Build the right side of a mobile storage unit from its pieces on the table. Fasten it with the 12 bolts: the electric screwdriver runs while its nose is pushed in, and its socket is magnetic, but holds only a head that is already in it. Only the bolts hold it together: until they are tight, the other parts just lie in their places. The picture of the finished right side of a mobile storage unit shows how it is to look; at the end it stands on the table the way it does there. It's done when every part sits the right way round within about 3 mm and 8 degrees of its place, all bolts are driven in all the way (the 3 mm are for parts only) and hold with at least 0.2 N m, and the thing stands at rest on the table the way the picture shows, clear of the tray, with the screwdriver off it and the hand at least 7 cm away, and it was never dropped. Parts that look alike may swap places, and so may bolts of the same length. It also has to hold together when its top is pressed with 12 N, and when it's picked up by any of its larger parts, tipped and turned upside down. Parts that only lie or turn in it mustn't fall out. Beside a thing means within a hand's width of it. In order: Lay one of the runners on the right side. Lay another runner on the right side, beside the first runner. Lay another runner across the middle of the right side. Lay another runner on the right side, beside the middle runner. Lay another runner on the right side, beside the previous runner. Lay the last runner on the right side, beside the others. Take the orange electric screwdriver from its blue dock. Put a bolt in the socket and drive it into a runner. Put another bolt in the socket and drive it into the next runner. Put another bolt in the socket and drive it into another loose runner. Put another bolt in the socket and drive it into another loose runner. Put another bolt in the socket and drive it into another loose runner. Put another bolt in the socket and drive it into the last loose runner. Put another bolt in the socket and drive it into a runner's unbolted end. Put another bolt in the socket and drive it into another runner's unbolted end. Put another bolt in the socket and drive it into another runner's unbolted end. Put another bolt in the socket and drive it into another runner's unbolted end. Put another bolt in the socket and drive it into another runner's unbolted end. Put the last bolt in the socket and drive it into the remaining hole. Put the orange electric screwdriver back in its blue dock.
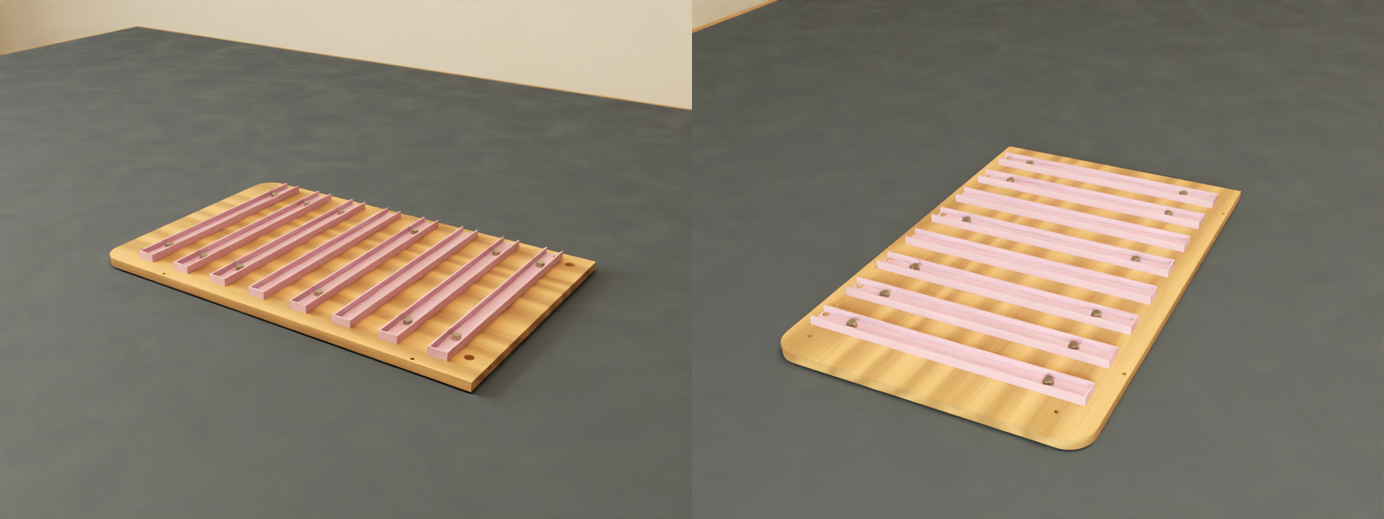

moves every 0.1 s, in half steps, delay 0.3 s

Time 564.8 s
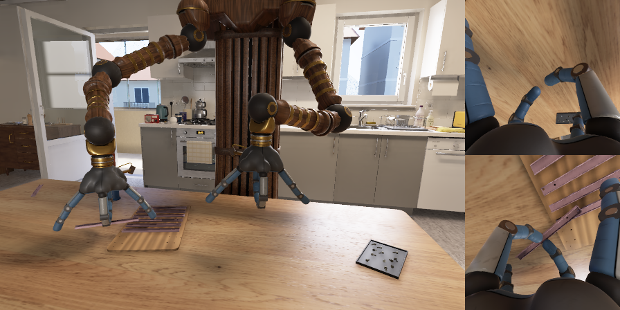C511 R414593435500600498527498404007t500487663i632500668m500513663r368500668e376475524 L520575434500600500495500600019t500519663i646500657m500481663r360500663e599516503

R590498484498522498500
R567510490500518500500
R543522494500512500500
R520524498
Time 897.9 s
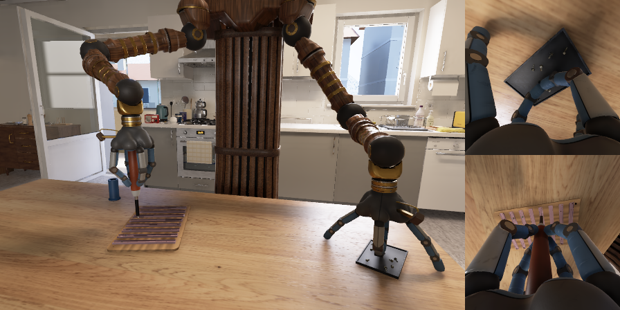C511 R422565457501600500578499563022t500475678i520498678m502516678r480504677e361454532 L603602414505600496441499419000t500508662i626500672m500493662r357500659e620515518

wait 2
R500500502
R498504502
R496506504
R496506502
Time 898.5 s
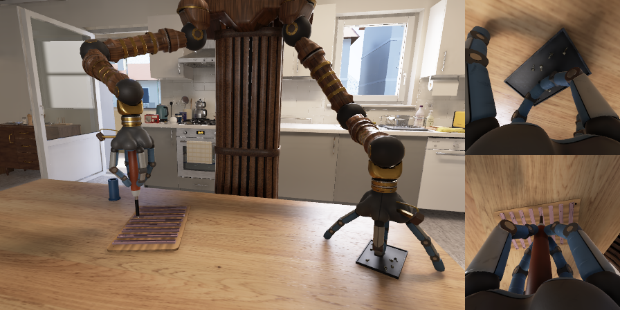C511 R422565457501600500578499563022t500475678i520498678m502516678r480504677e361454532 L603602414505600496441499419000t500508662i626500672m500493662r357500659e620515518

R498504502
R500502502
R500500502
R500500502
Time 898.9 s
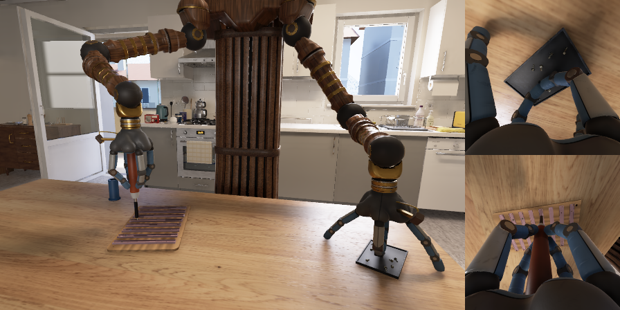C511 R421567457501600500578499563022t500475678i520498678m502516678r480504677e361455533 L603602414505600496441499419000t500508662i626500672m500493662r357500659e620515518

hold
R502498502
hold
R502498500
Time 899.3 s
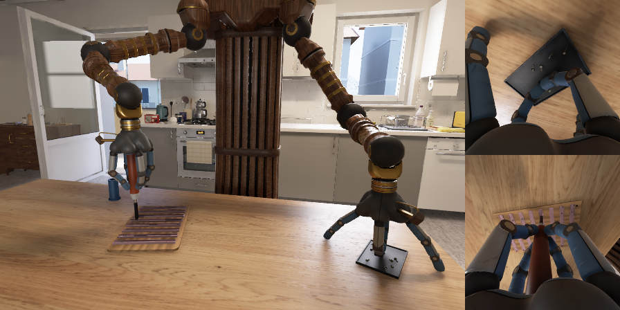C511 R421568457501600500578499563022t500475678i520498678m502516678r480504677e361456533 L603602414505600496441499419000t500508662i626500672m500493662r357500659e620515518

R500498500
R498496500
R496496502
R498498504
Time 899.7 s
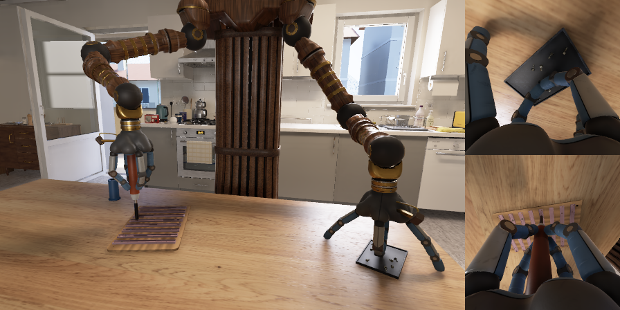C511 R421568457501600500578499563022t500475678i520498678m502516678r480504677e361456532 L603602414505600496441499419000t500508662i626500672m500493662r357500659e620515518

R499498506
R501496506e501496494
R504496504
R506496503
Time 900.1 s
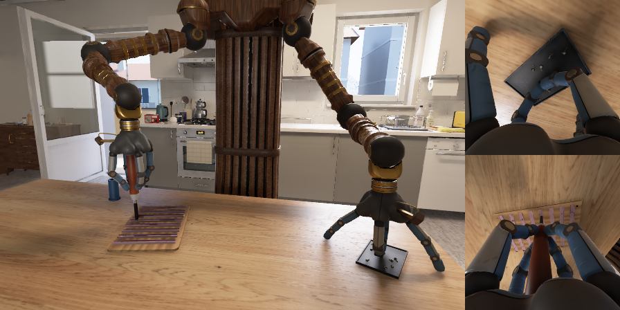C511 R420568457501600500578499563022t500475678i520498678m502516678r480504677e361456533 L603602414505600496441499419000t500508662i626500672m500493662r357500659e620515518

R504496498
R500496496
R498496498r535492474
R496498500m500464473
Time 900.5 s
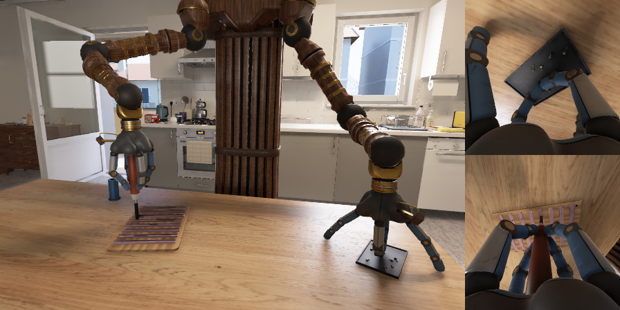C511 R421568457501600500578499563022t500475678i520498678m502516678r480504677e361456532 L603602414505600496441499419000t500508662i626500672m500493662r357500659e620515518

R496498502
R497498506
R501498506
hold
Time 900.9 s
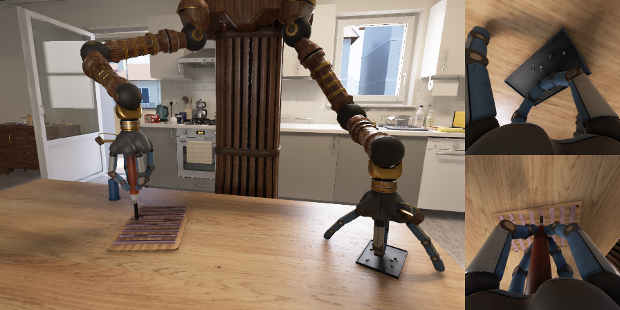C511 R420568457501600501578499563022t500475678i520498678m502516678r480504677e361456532 L603602414505600496441499419000t500508662i626500672m500493662r357500659e620515518

R502498502
hold
hold
hold
hold
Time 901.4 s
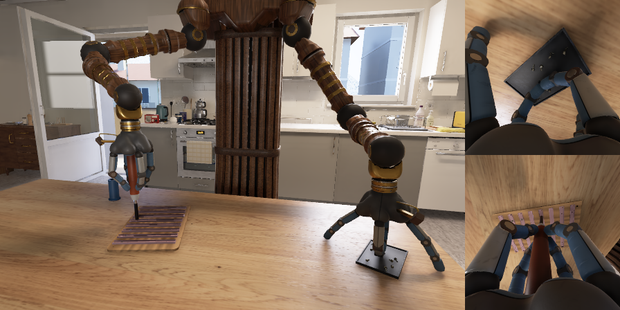C511 R421569457501600500578499563022t500475678i520498678m502516678r480504677e361456532 L603602414505600496441500419000t500508662i626500672m500493662r357500659e620515518

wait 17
Rt500531480
hold
hold
hold
hold
R500502502 L502498500
R500508502 L500496500
R502510502 L500488500
R502512502 L500480500r505500504
R500514502 L496468502500502500500r504500504
R500512504r535492475 L492458503500508500500r504500503e510488495
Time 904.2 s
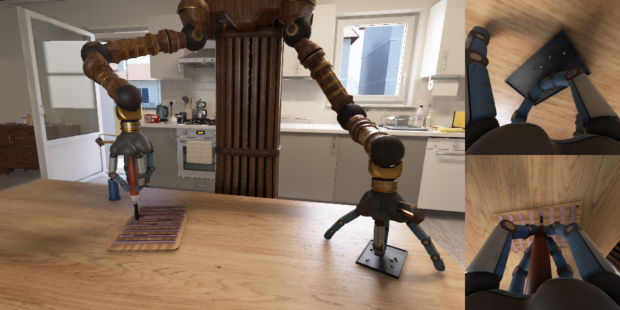C511 R421570457501600500578499563022t500475678i520498678m502516678r480504677e361457532 L603600413505600495441499419000t500508662i626500672m500493662r361500662e620515518

R500514504 L479462506500518504500r505500504
R500516504 L467476509501528508500r507500505
R500518504t500528482i458502469m498461470r536496473 L457486512503532510500
R500520504 L455486510501534510500r506500504e507494495
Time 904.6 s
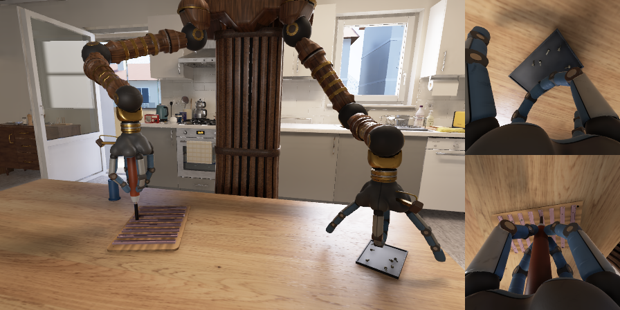C511 R421570457501600500578499563022t500475678i520498678m502516677r480504676e362457532 L601593414504600494436498423000t500508662i626500672m500493662r366500666e622514519

R500522504 L457488510501534510500
R500524504 L459488510501534512500r503500502
R500526504 L459486510501534512500
R500528504 L459484510501534512500e507492491
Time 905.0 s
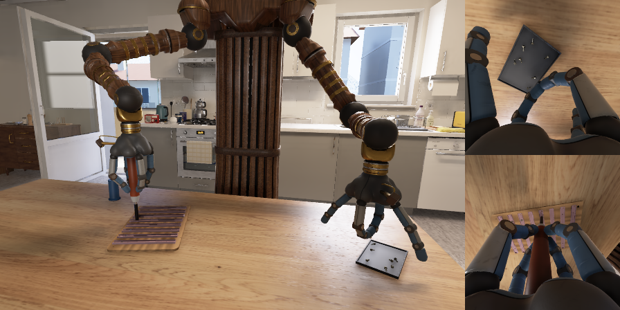C511 R421570457501600500578499563022t500475677i520498678m502516677r481504676e362457532 L590590416494600496417493445000t500508662i626500672m500493662r372500671e623513519

R498530504 L455486510499534512500
R497532506 L455488510499534512500
R497534506 L455488512499534512500
R498536504 L455488510497534512500e505494492
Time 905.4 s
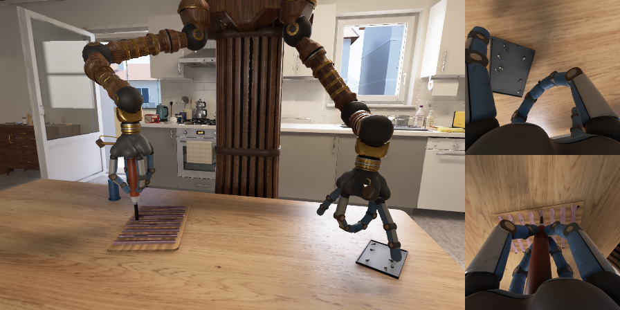C511 R421571457501600500578499563022t500475677i520498678m502516677r481505676e362457532 L580587419484599498406484470000t500508662i626500672m500493662r373500672e624512519

R497538506 L455488510495532512500
R497540506t500528483 L457488510495532512500
R497542506 L457488510495534512500
R497544506 L455488510495534514500
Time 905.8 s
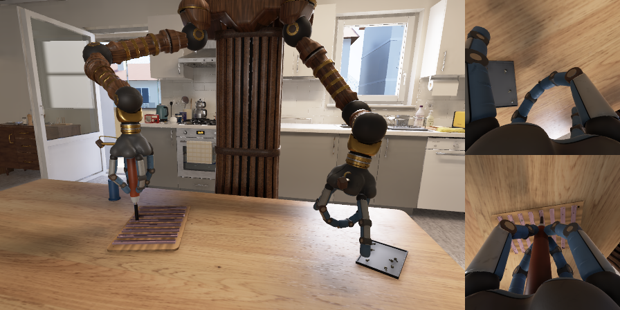C511 R421571457501600500578499563021t500475677i520498678m503516677r481505676e362458532 L571585421477597500403477492000t500508662i626500672m500493662r373500672e624512518

R497546508 L455488510493532513500e503496494
R497548508 L455490510493532513500
L455488508493532513500
R497550508 L455488508491532513500
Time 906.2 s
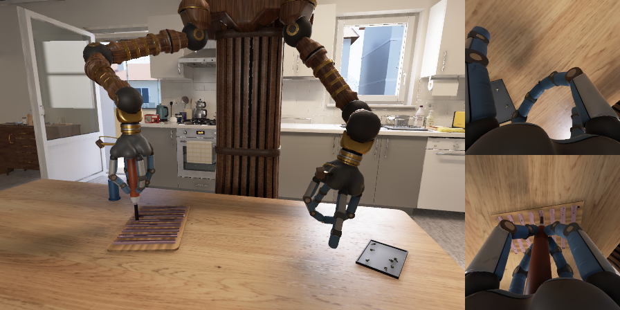C511 R421571457501600500578499563021t500476677i520498678m503516677r481505676e362458531 L561582423468595502407468519000t500508662i626500672m500493662r373500672e624511517

L455486508491530513500
R497550506 L455486510491530513500
L455486510489532513500e501498494
L453486510487532515500
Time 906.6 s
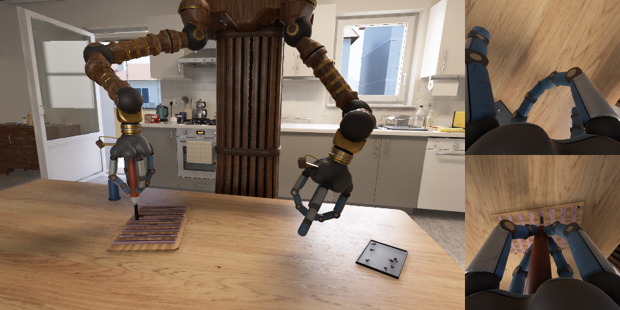C511 R421571457501600500578499563021t500476677i520498678m503516677r481505676e362458532 L552580425460591505418462543000t500508662i626500672m500493662r373500672e623511516

L455488510487530515500
L457490510489528515500
R497550508 L455488508487528515500
L455488508485530515500e494498495
